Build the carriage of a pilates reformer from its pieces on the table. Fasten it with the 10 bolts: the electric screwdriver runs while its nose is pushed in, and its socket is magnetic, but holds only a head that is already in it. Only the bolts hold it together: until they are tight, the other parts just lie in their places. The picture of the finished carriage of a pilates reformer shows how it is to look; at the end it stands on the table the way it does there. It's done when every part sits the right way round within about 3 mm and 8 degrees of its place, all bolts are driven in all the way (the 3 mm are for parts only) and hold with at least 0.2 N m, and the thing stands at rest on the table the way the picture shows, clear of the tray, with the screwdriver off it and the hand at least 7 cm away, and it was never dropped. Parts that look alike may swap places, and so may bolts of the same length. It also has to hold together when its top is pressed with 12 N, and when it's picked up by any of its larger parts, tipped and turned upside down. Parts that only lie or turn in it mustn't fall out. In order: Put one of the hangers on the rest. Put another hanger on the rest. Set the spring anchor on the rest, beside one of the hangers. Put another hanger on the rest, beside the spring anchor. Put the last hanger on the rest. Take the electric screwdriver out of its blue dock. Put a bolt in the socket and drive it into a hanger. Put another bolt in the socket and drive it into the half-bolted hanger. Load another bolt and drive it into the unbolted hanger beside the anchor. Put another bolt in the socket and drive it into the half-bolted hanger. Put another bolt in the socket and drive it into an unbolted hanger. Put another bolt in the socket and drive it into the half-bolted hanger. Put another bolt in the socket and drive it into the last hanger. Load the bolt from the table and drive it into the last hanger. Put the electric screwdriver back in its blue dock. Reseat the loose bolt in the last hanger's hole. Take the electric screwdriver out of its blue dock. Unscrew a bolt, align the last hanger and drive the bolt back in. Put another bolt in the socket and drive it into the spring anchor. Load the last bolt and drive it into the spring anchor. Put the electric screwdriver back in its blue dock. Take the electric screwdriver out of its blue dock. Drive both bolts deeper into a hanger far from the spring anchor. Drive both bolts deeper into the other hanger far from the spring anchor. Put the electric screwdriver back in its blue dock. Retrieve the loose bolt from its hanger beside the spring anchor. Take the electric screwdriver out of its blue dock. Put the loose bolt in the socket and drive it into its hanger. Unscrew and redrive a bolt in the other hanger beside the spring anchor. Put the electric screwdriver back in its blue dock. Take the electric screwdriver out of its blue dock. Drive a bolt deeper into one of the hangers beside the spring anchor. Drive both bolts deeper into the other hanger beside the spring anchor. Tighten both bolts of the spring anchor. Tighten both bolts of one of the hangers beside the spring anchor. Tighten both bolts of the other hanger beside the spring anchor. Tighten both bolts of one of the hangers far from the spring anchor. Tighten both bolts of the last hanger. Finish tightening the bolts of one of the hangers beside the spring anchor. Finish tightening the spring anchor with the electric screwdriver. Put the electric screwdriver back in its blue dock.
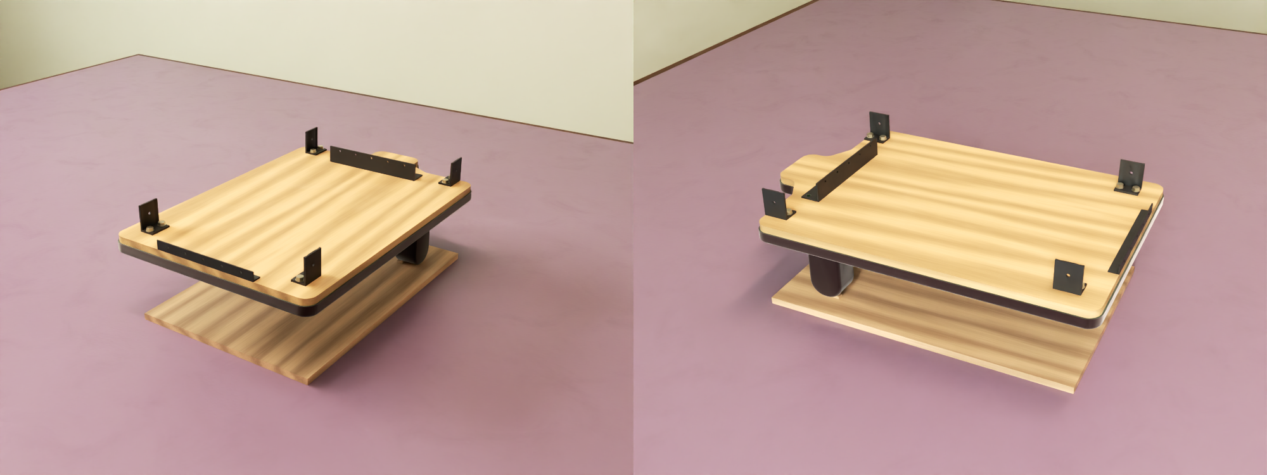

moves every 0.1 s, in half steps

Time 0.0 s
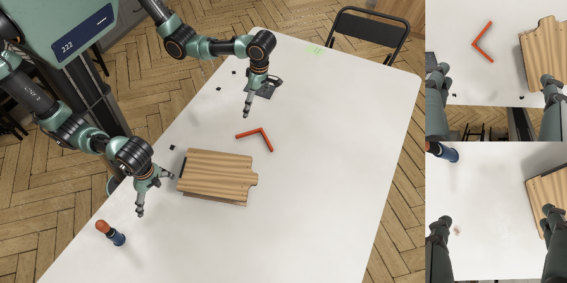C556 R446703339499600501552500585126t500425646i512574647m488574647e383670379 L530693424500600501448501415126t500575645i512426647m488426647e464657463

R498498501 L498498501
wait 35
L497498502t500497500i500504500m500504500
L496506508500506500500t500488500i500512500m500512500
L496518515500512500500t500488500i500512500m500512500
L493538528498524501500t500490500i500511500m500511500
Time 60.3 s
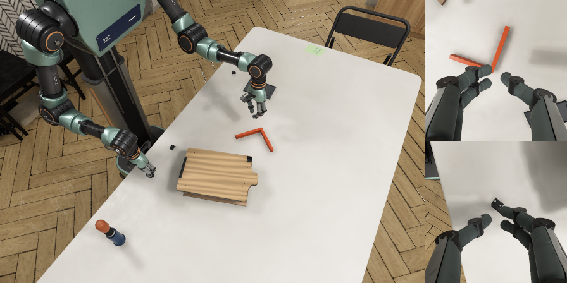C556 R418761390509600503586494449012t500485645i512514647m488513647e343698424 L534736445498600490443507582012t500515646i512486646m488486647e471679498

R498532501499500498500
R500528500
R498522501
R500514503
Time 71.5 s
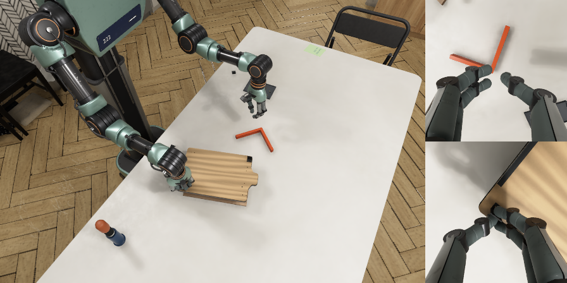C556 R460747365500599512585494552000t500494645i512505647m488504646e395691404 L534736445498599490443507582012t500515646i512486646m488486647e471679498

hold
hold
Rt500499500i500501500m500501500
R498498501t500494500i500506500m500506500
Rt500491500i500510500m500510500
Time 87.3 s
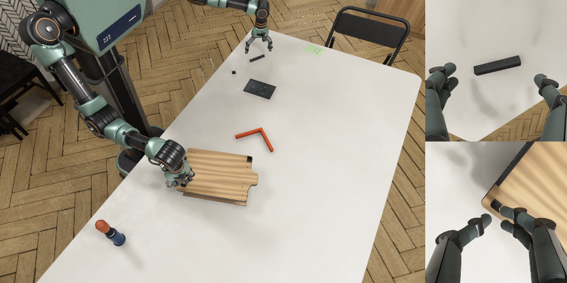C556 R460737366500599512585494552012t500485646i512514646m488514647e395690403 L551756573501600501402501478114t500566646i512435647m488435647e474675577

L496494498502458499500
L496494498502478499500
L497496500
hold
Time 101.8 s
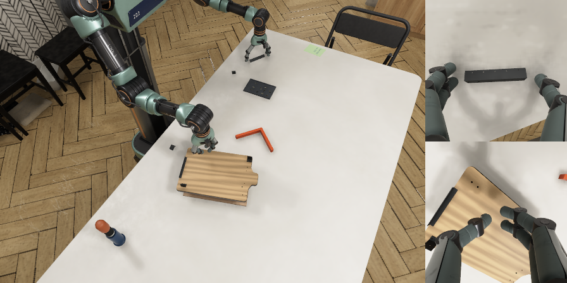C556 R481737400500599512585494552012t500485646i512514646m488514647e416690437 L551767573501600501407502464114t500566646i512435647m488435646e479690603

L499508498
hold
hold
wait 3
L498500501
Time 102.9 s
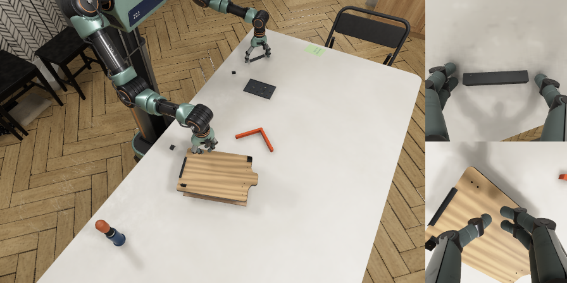C556 R481737400500599512585494552012t500485646i512514646m488514647e416690437 L551769573501600501407502464114t500566646i512435647m488435646e478691602

L499504498
L497498500
hold
L498498501
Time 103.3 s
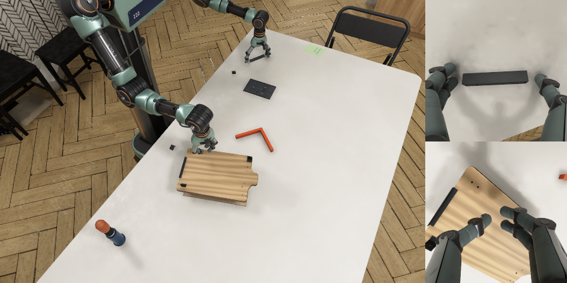C556 R481737400500599512585494552012t500485646i512514646m488514647e416690437 L551769573501600501407502464114t500566646i512435647m488435646e479691602

hold
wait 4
L499496498
Lt500499500
hold
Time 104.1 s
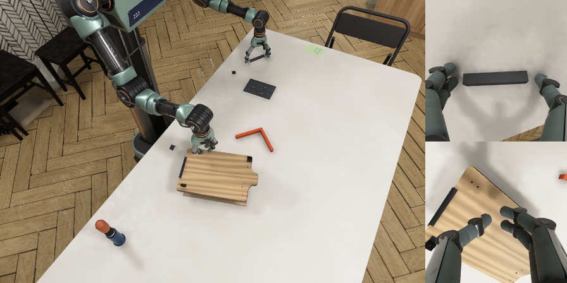C556 R481737400500599512585494552012t500485646i512514646m488514647e416690437 L551769573501600501407502464114t500566646i512435647m488435646e479691602

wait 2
Lt500501500
Lt500499500i500501500m500502500
Lt500495500i500504500m500505500
Lt500495500m500505500
Li500504500m500505500
Lt500498500i500504500m500505500
Li500504500m500505500
Lt500498500i500504500m500505500
Lt500497500i500504500m500506500
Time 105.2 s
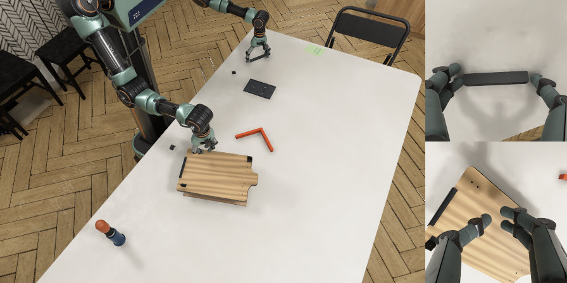C556 R481737400500599512585494552012t500485646i512514646m488514647e416690437 L551769573501600501407502464099t500560646i512442647m488444646e479691602

Lt500497500i500504500m500506500
Lt500497500i500505500m500506500
Lt500501500i500505500m500500501
Li500505500
Li500505500
Li500505500
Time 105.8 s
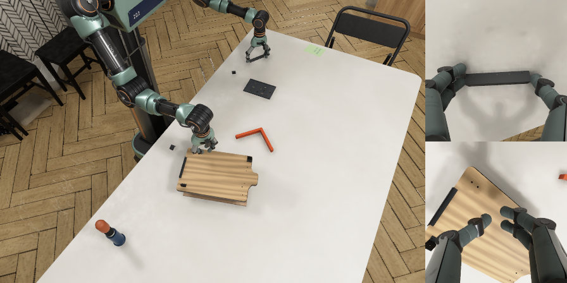C556 R481737400500599512585494552012t500485646i512514646m488514647e416690437 L551769573501600501407502464094t500559646i512451647m488446647e479691602

Li500505500m500499500
Li500505500
Li500505500
Li500505500
Li500505500
Li500505500
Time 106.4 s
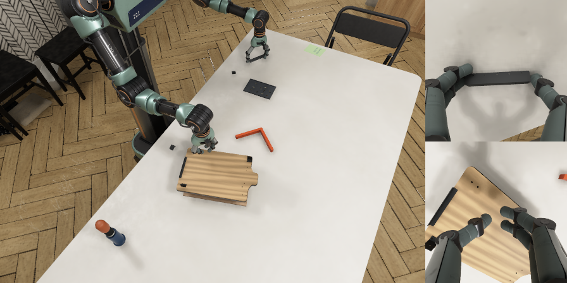C556 R481737400500599512585494552012t500485646i512514646m488514647e416690437 L551769573501600501407502464090t500560646i512459647m488446647e479691602

Li500505500m500499500
Li500505500
Li500505500
Li500505500m500499500
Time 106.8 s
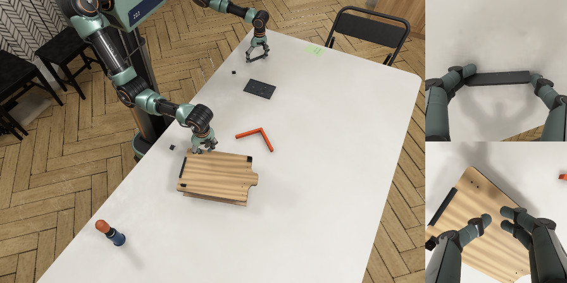C556 R481737400500599512585494552012t500485646i512514646m488514647e416690437 L551769573501600501407502464088t500560646i512465647m488445647e479691602

Li500505500
Li500505500
Li500505500m500499500
Li500505500
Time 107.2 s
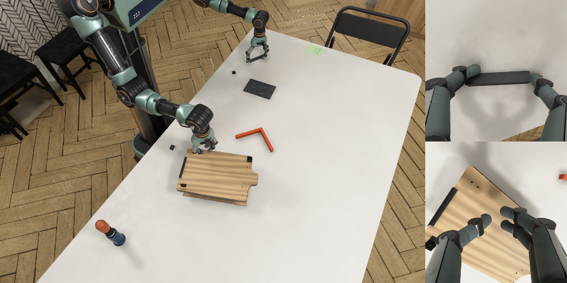C556 R481737400500599512585494552012t500485646i512514646m488514647e416690437 L551769573501600501407502464085t500560646i512470647m488444647e479691602

Li500505500
Li500505500m500499500
Li500505500
Li500505500
Li500505500m500498500
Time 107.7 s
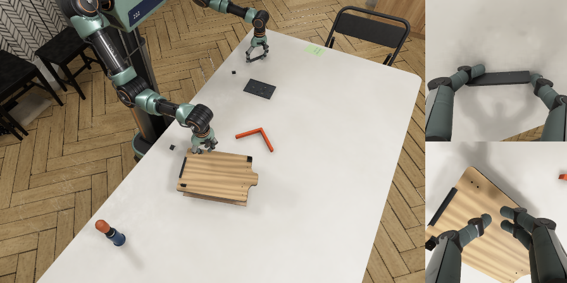C556 R481737400500599512585494552012t500485646i512514646m488514647e416690437 L551769573502600501407502464082t500560646i512477647m488443647e479691602

Li500505500m500498499
Li500506500
Li500506500
Li500506500m500499500
Li500506500
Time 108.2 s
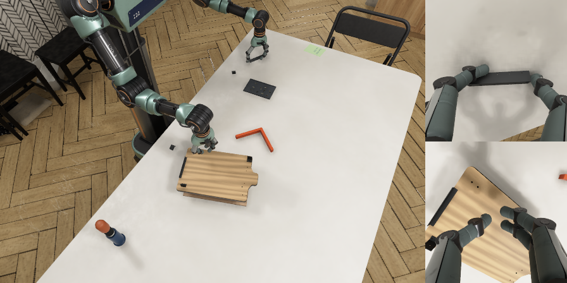C556 R481737400500599512585494552012t500485646i512514646m488514647e416690437 L551769573502600501407502464080t500560646i512483647m488442646e479691602

Li500506500
Li500506499
Li500507499
Li500506500
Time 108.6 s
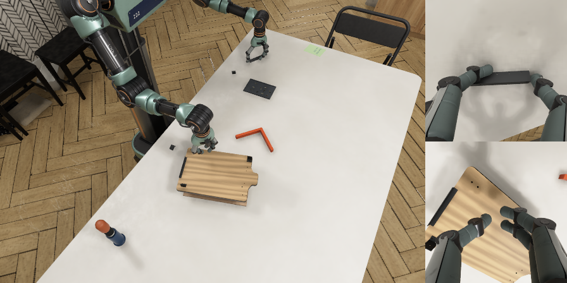C556 R481737400500599512585494552012t500485646i512514646m488514647e416690437 L551769573501600501407502464078t500560646i512488647m488441647e479691602

Li500505500
Li500505500
Lt500490500i500502499m500502500
Lt500484500i500505497m500507501
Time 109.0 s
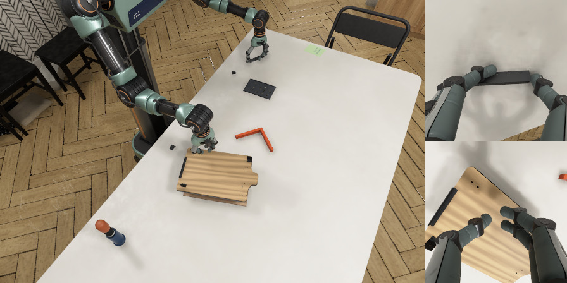C556 R481737400500599512585494552012t500485646i512514646m488514647e416690437 L551769573501600501407502464074t500558646i512493647m488441647e479691602

Lt500478499i500509495m500512501
Lt500481499i500510495m500515501
Li500508497m500518501
L498496501i500505499m500521501
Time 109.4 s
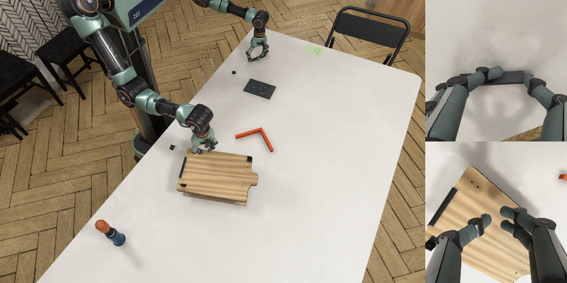C556 R481737400500599512585494552012t500485646i512514646m488514647e416690437 L551769573501600501407502464059t500547645i512502642m488440646e478691602

Lm500522501
hold
hold
L498496501496500498500
L498494504491500494500
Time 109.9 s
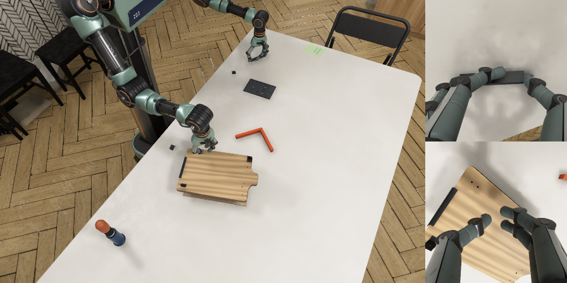C556 R481737400500599512585494552012t500485646i512514646m488514647e416690437 L551769573502600500407502464058t500547645i512505642m488440646e478690603

L496494508479500488500
L493492510467500482500
L491492512457502479500
L490492510453502477500
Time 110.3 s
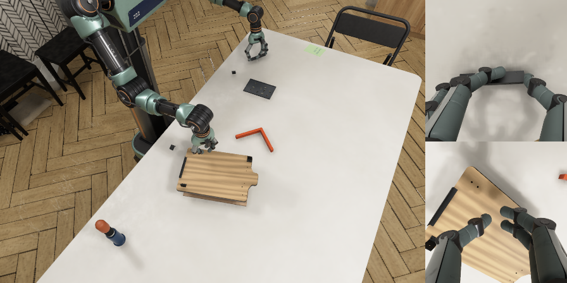C556 R481737400500599512585494552012t500485646i512514646m488514647e416690437 L550768574512597480407504464058t500547645i512505642m488440646e474684616

L493494510456500478500
L494494509459498478500
L494496509461500481500
L494498509464500482500
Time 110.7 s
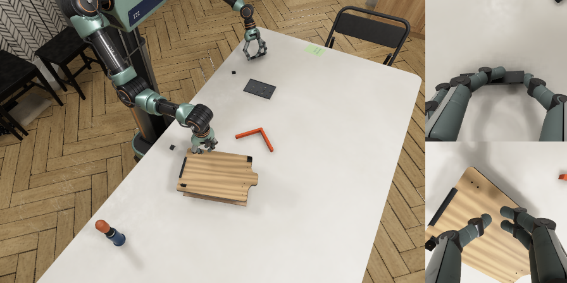C556 R481737400500599512585494552012t500485646i512514646m488514647e416690437 L550767576525585453407507463058t500547645i512505642m488440646e469678626

L494500509467500482500
L494500509468498484500
L494500509468500484500
L493500508465500483500
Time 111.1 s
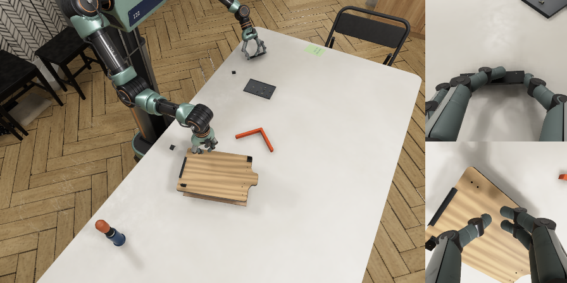C556 R481737400500599512585494552012t500485646i512514646m488514647e416690437 L549767577534569436408509461058t500547645i512505642m488440646e467678626

L495500506464500482500
L495502506466500481500
L496500505469500481500
L495500504471500484500
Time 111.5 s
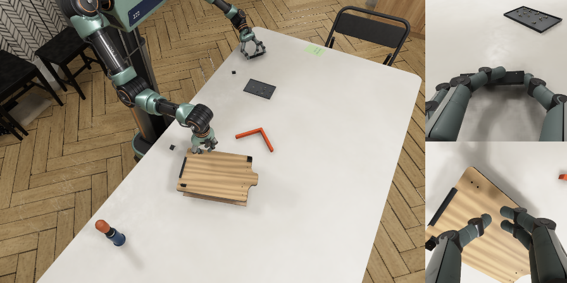C556 R481737400500599512585494552012t500485646i512514646m488514647e416690437 L548767579541547422410510458057t500547645i512505642m488440646e468684619

L495500504477500489500
L497500502485500493500
hold
L497498500499500498500
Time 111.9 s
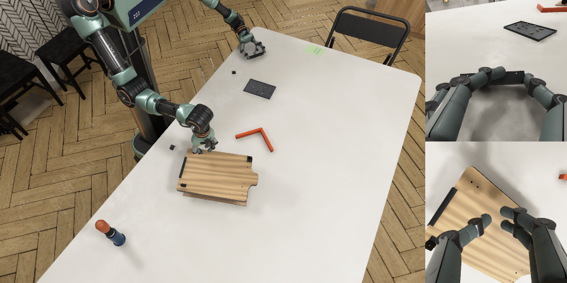C556 R481737400500599512585494552012t500485646i512514646m488514647e416690437 L548767579544535417410510457057t500547645i512505642m488440646e472687613

hold
hold
hold
Lt500490499m500516501
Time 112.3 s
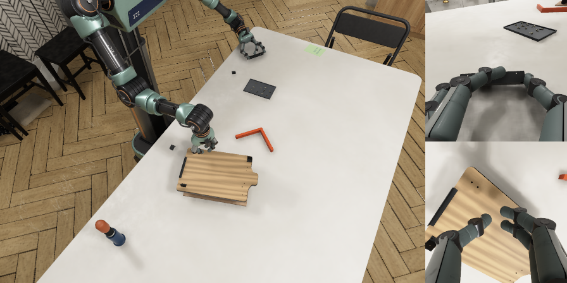C556 R481737400500599512585494552012t500485646i512514646m488514647e416690437 L548767579544535417410511457058t500547645i512505642m488440646e472687613

Lt500497500m500505501
Lt500501500i500499500m500499500
Lt500502500i500498500m500498500
Lt500503500i500496500m500497500
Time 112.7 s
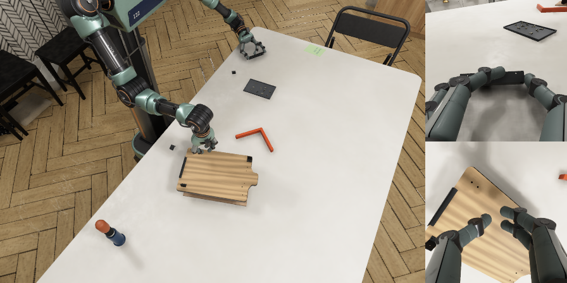C556 R481737400500599512585494552012t500485646i512514646m488514647e416690437 L548767579544535417410511457061t500549645i512504642m488438646e472687613

Lt500504500i500495500m500496500
Lt500512500i500476503m500490500
Lt500517500i500465505m500490500
Lt500517501i500455506m500493501
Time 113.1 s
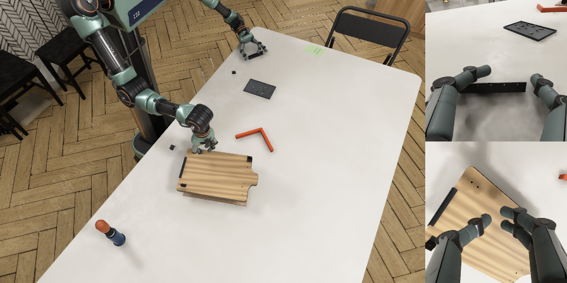C556 R481737400500599512585494552012t500485646i512514646m488514647e416690437 L548767579544535417410511457094t500563646i512478646m488427646e472687613

Lt500509500i500454502
Lt500502500i500464500
Lt500497499
hold
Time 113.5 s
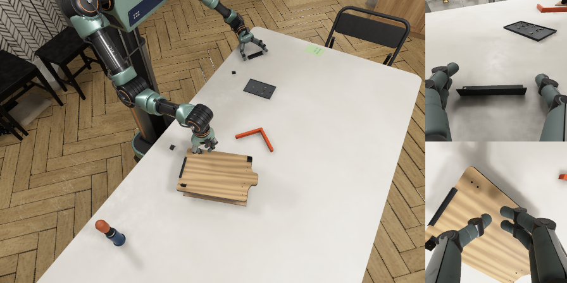C556 R481737400500599512585494552012t500485646i512514646m488514647e416690437 L548767579544535417410511457118t500567646i512437647m488426647e472687613

Lm500501500
Lm500503500
Lm500505500
Lm500506500
Lm500506500
hold
L498490501
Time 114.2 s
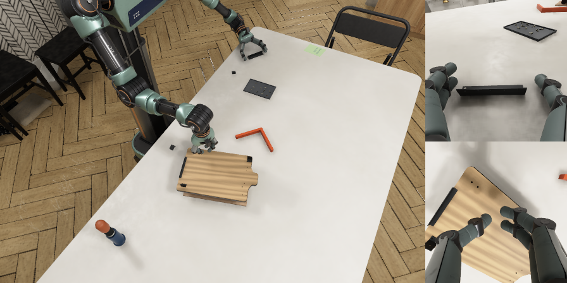C556 R481737400500599512585494552012t500485646i512514646m488514647e416690437 L548767579544535417410511457114t500566645i512436647m488435647e472687613

L498480501
L498468501
L498460501
L500454500
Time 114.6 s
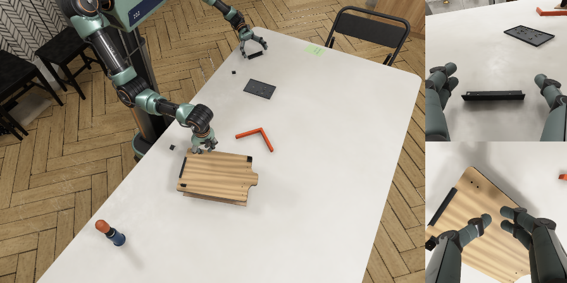C556 R481737400500599512585494552012t500485646i512514646m488514647e416690437 L548762579544535417410511457114t500566645i512436647m488435647e468684619

L499454498
L499468498
hold
hold
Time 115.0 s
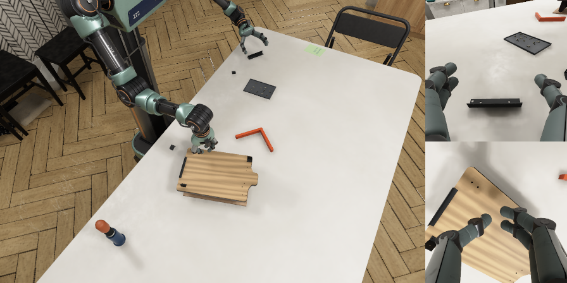C556 R481737400500599512585494552012t500485646i512514646m488514647e416690437 L548756579544535417410511457114t500566645i512436647m488435647e466680624

hold
hold
hold
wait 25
L499494496498502504500t500492500i500507499m500507499
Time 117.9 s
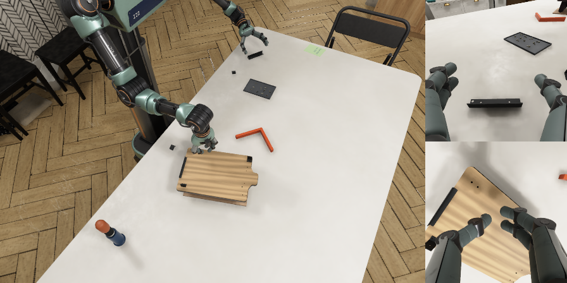C556 R481737400500599512585494552012t500485646i512514646m488514647e416690437 L548756579544535417410510457113t500566645i512436647m488435647e466680624

L499488488497504510500t500488500i500511499m500510499
L500478480494508519500i500511499m500511499
L500470470492512533500t500493500i500512500m500512500
L501460462492514550500t500495500i500513500m500513500
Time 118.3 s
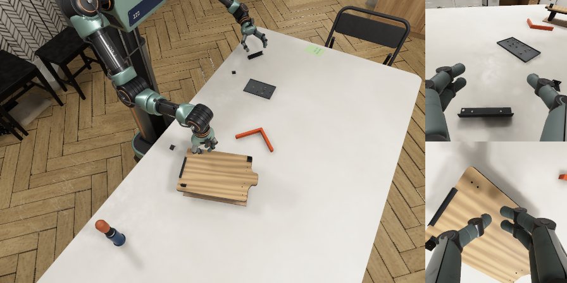C556 R481737400500599512585494552012t500485646i512514646m488514647e416690437 L549751574532538413407492463087t500554645i512450646m488449646e469679625

L500454460498514561500t500495500i500513500m500513500
L498456467506512565500t500494500i500513500m500512500
L496458478513508568500t500492500i500512500m500512500
L496464491523502568500t500491500i500512500m500512500
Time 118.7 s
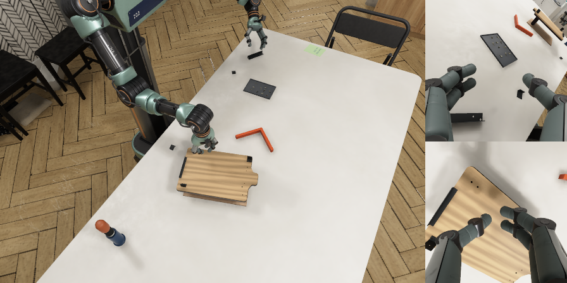C556 R481737400500599512585494552012t500485646i512514646m488514647e416690437 L548744568505551414418453467065t500546645i512465646m488464646e476674627

L498468501532496566500t500491500i500512500m500512500
L497478510540486565500t500490500i500512500m500512500
L492496513546478558500t500488500i500512500m500512500
L483518515555470554500t500488500i500511500m500512500
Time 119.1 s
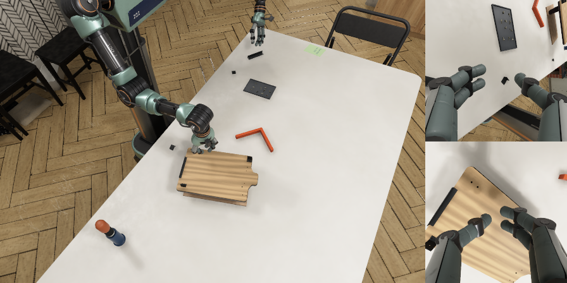C556 R481737400500599512585494552012t500485646i512514646m488514647e416690437 L547742571486572432448436443038t500534645i512479646m488478647e482670627

L478538514560462548500t500488500i500505500m500506500
L477552517563452541500t500488500i500505500m500505500
L481552519561446529500t500488500m500504500
L490546520563438518500t500498499m500503499
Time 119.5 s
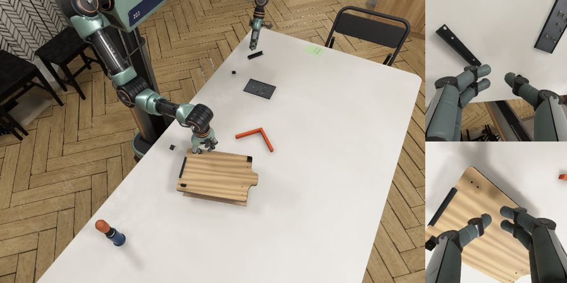C556 R481737400500599512585494552012t500485646i512514646m488514647e416690437 L543753575483591462488460409018t500520645i512485646m488485647e482674624

L501538522563432508500t500488495i500512496m500512496
L510526520556432498500t500479490i500519492m500519492
L514514519548436492500t500475488i500520490m500520491
L513508515537448490500t500485493i500512495m500512495
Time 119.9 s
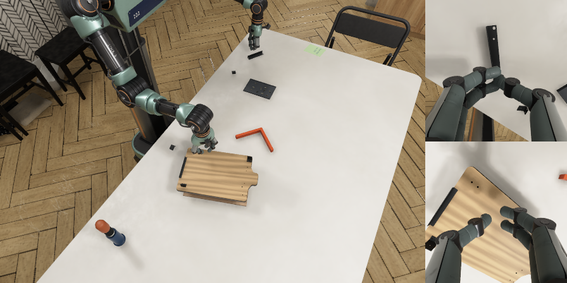C556 R481737400500599512585494552012t500485646i512514646m488514647e416690437 L546758580495600493533495406000t500504638i512499641m488499641e478680619

L512502509524464489500t500510507i500487505m500488505
L506500505514478492500
Li500489504
Li500495502m500494502
